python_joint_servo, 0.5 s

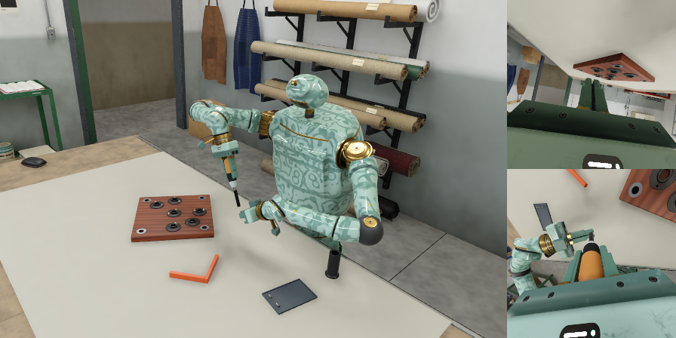R joints 116 38 -85 112 136 -89 102, 459 -57 255, 1 41 -91, 0 -91 -41, 31. L joints 71 45 -72 115 111 -50 157, 454 12 115, 0 -85 -53, 100 0 0, 3. Torso joints 220. Base. Camera 1249 939 863, -61 -68 -42, -75 66 4
right.servo_j([2.026, 0.663, -1.479, 1.961, 2.369, -1.548, 1.773])
right.gripper.move(0.031)
left.servo_j([1.247, 0.777, -1.260, 2.012, 1.931, -0.871, 2.735])
left.gripper.move(0.003)
torso.move(0.220)
base.move(0.000, 0.000, 0.000)

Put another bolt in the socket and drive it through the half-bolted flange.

right.servo_j([1.997, 0.671, -1.490, 2.007, 2.315, -1.512, 1.789])
right.gripper.move(0.000)
left.servo_j([1.247, 0.778, -1.259, 2.012, 1.931, -0.870, 2.734])
left.gripper.move(0.000)
